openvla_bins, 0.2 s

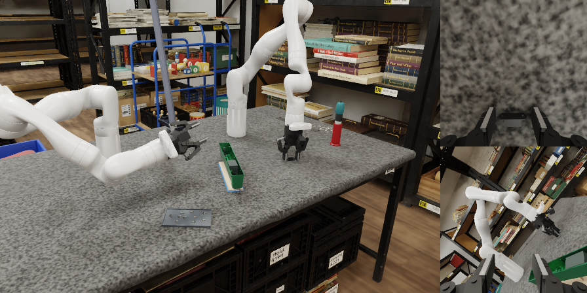R -76 -44 1225, 74 -37 57, 46 89 -2, 48. L 301 38 1537, -1 93 38, -98 8 -21, 46. Camera 628, 1 -93 -37

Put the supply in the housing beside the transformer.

128 128 128 128 128 128 144 128 128 128 128 128 128 19
